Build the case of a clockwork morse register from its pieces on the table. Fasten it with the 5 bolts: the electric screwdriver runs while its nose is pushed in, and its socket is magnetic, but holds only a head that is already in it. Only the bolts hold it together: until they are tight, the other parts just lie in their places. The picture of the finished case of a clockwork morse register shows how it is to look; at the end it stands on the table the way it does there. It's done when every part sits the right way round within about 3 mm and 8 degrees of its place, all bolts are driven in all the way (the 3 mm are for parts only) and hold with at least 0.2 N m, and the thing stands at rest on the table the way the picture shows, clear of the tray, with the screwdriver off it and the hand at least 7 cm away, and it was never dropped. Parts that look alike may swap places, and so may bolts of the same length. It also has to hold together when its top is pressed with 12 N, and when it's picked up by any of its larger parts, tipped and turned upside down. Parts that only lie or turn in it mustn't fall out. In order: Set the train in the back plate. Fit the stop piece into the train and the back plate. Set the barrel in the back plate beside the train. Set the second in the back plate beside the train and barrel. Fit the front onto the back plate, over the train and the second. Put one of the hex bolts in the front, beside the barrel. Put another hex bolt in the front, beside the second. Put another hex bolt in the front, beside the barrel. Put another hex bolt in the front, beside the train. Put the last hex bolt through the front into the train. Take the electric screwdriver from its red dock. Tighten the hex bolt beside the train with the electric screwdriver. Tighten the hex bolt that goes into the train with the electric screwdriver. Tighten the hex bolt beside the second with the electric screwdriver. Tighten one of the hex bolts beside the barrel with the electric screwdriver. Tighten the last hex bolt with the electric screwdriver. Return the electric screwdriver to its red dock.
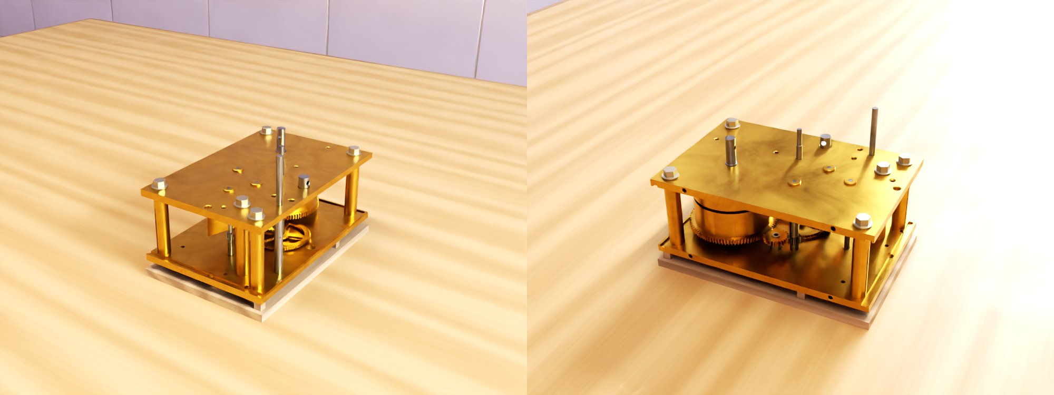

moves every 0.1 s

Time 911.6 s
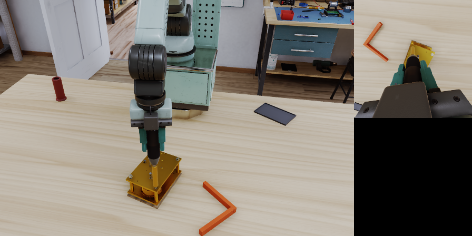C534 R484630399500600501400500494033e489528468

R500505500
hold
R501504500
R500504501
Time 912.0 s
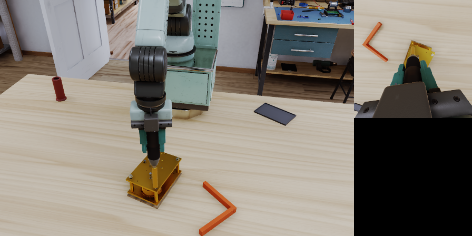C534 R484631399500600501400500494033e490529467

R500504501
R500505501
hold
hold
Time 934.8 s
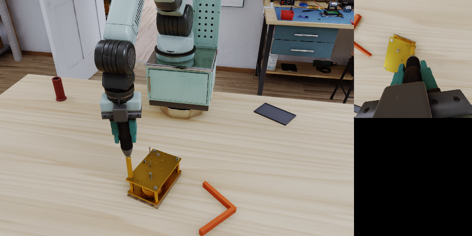C534 R465631408500600501400500494033e480525473

hold
hold
hold
R500505501
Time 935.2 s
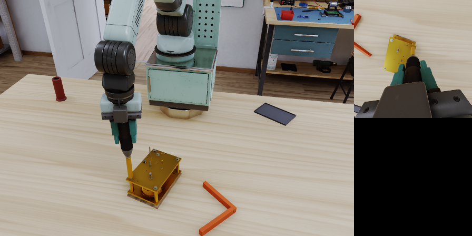C534 R465631408500600501400500494033e480525472

hold
hold
hold
R500505500
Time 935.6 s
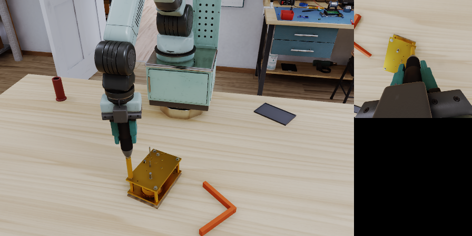C534 R465632408500600501400500494033e480525473

hold
hold
hold
R500505501
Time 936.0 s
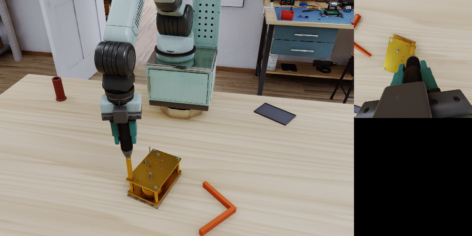C534 R465632408500600501400500494033e480525472

hold
hold
R500505500
hold
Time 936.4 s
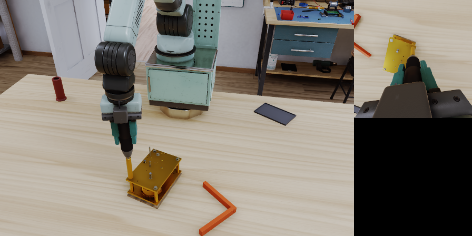C534 R465632408500600501400500494033e480525472

hold
hold
R500505501
hold
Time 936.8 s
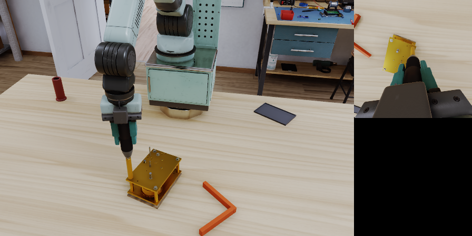C534 R465632408500600501400500494033e480525472

R500505500
R500505500
hold
hold
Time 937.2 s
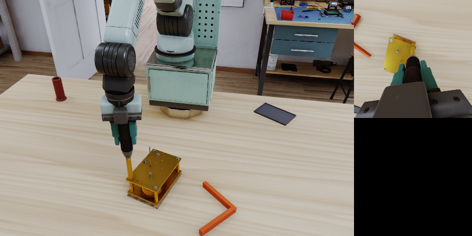C534 R465633408500600501400500494033e480526472

R500505501
hold
R500505500
R500505500
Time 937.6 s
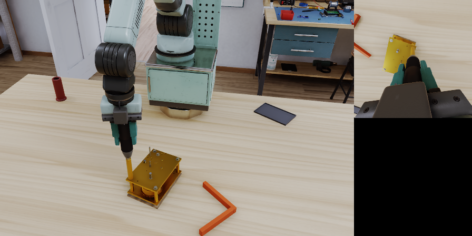C534 R465633408500600501400500494033e480526472

hold
hold
R500505500
hold
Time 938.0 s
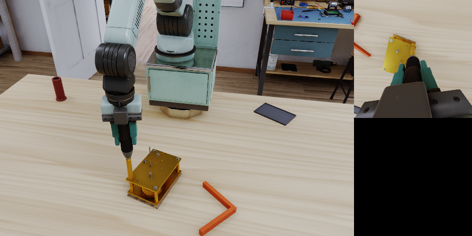C534 R465633408500600501400500493033e480526472

hold
hold
hold
hold
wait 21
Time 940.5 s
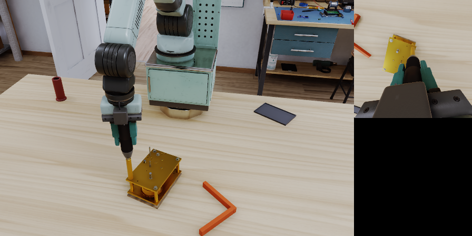C534 R465633408500600501400500494033e480526472

hold
hold
hold
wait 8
R500504501
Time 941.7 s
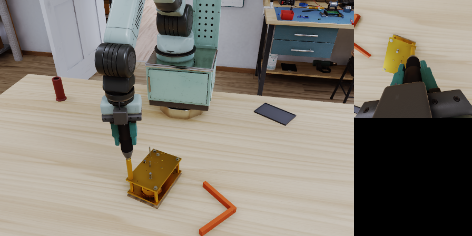C534 R465633408500600501400500494033e480526472

R500500501
R500495501
R500490501
R499487502
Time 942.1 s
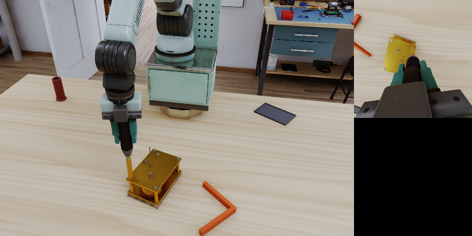C534 R465631409500600500400500494033e480524473

R497486504
R493489511
R485492523
R477495533
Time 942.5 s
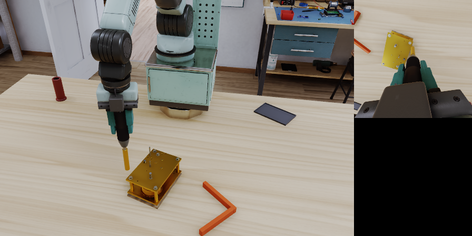C534 R462626414500600500400500494033e479520478

R474495539
R473495541
R472496542
R471496543
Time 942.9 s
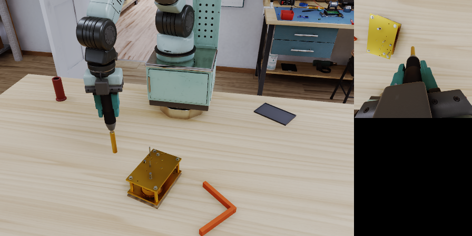C534 R449625432500600500400500495033e475514489

R471495543
R471495543
R471496542
R471497543
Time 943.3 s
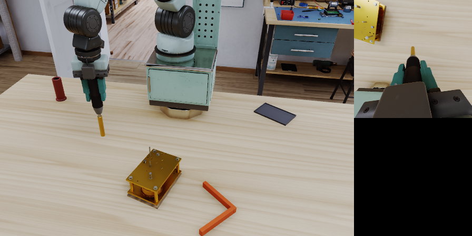C534 R436623451500600500400500494033e471509500

R472497541
R473497540
R471496542500500501500
R471495542
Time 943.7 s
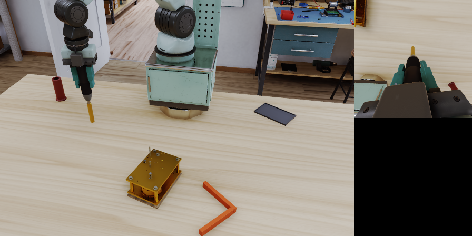C534 R424622469500600500400500494033e468507509

R470495541
R470496542
R471496543
R472495543
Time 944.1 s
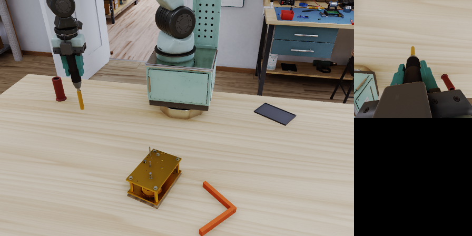C534 R411621488500600500400500494033e464506516

R472495543
R472496542
R471496544
R472497541
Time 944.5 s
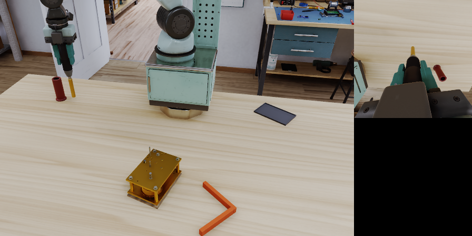C534 R399619507500600500400500494033e459507522

R471498542
R470498542
R470497544
R471496541
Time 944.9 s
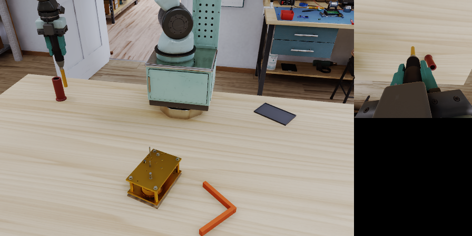C534 R385618526500600500400500494033e451511528

R472496541
R472497541
R472497541
R475500538
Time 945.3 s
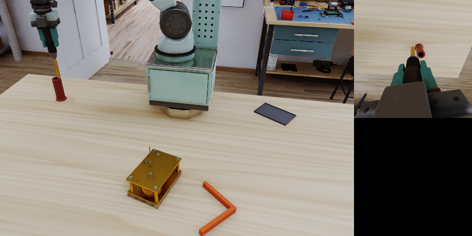C534 R373617544500600500400500494033e442516536

R480505530
R488508517
R494507508
R499504502
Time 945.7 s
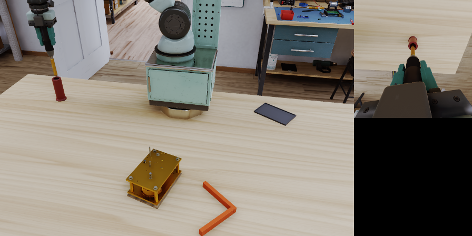C534 R367620553500600500400500494033e437521540

R500501500
hold
hold
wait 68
R500500500
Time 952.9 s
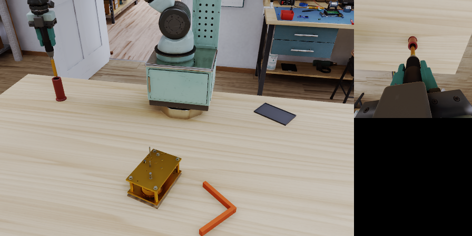C534 R367621553500600500400500494033e436521540

R500502499
R500504498
R500507498
R500511499
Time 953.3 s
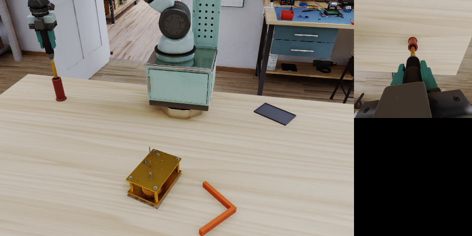C534 R367623553500600500400500494033e436522540

R499518499
R499525500
R500529500
R501530500
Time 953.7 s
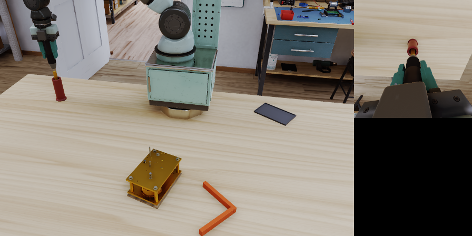C534 R367635552500600500400500494033e431526540

R500529500
R500527500
R500519500
R500513500
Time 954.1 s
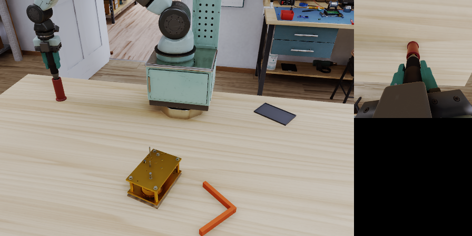C534 R367646552500600500400500494033e426532541

R500507500
R500505500
hold
hold
hold
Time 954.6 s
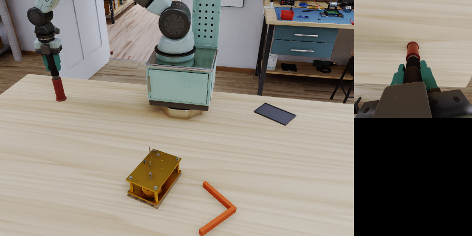C534 R367648552500600500400500494033e425534541

hold
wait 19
R500499499499499500521
R500500499
hold
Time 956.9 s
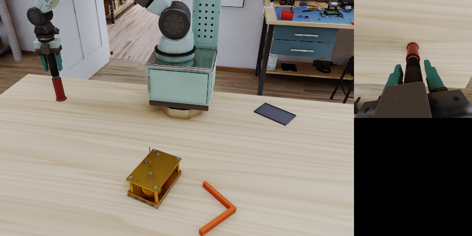C534 R367648552500600500400500493054e425533541

hold
hold
R500499501
R500497501
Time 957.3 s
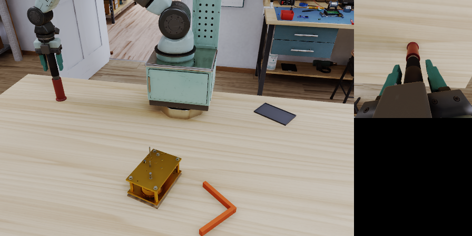C534 R367648552500600500400500494054e425533541

R500489500
R500480500
R500472500
R500465500
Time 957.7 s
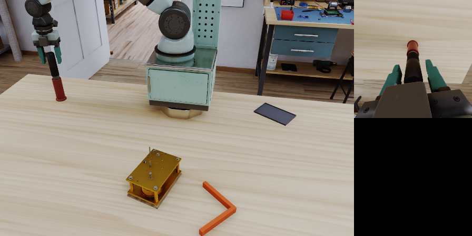C534 R367638552500600500400500493054e429529541

R500464500
R501469501
R501478501
R500487500
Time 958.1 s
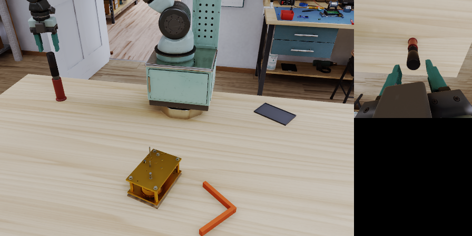C534 R367626552500600500400500494054e434523540

R500494500
hold
hold
hold
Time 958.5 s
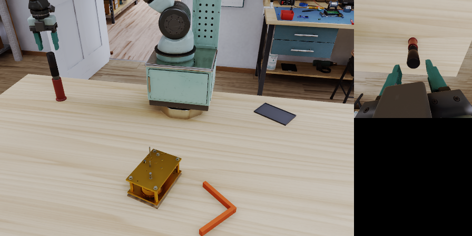C534 R367625553500600500400500494054e435523540

hold
hold
hold
hold
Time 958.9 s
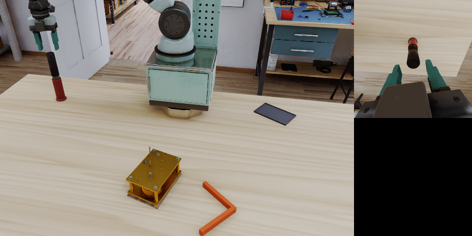C534 R367625552500600500400500494054e435523540

hold
hold
hold
hold
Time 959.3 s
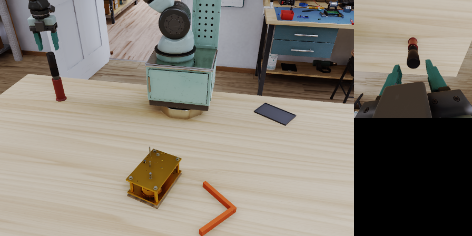C534 R367625552500600500400500494054e435523540

done
